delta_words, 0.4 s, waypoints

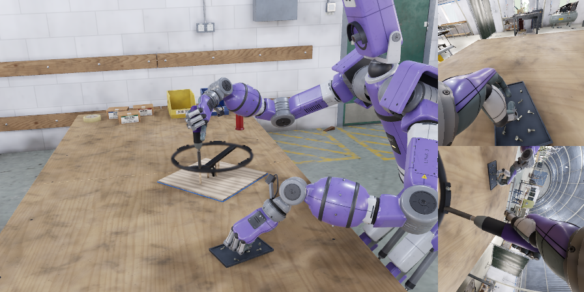R -138 393 1362, -87 39 -29, 32 2 -95, 0, tips 65 96 79, 21 39 86, 4 32 76, -11 26 62. L 30 628 1005, -24 90 36, 84 0 55, 5, tips 17 -32 106, 18 -61 108, 6 -44 74, -10 -40 66. Base. Camera 646, -1 32 95, 100 4 0

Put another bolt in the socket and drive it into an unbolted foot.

R up 7 away 1 tipaway 0t499500501i500500492m500503491r500504494 L left 11 down 14 away 18 tipaway 0 open 1t500500500i500501500m500500500r500500500 B500500500
